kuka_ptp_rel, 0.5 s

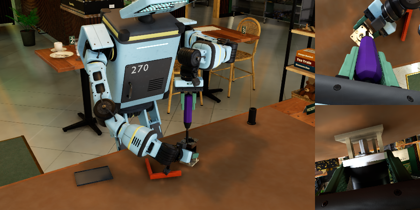R joints 70 17 -70 51 124 -75 77, 481 -17 45, -37 82 -43, -91 -41 0, 60. L joints 108 5 -81 80 86 -97 45, 492 -39 278, 3 -1 -100, -50 -87 0, 32. Torso joints 464. Camera 1559 -826 870, -78 47 -40, 52 86 -1

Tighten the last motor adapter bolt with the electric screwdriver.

R: PTP_REL {A1 0.04, A2 -0.04, A3 0.01, A4 -0.08, A5 0.01, A6 -0.04, A7 -0.02}
R: GRIP(53.8)
L: PTP_REL {A1 -0.33, A2 0.14, A3 -0.17, A4 0.21, A5 -0.26, A6 0.25, A7 0.05}
L: GRIP(26.2)
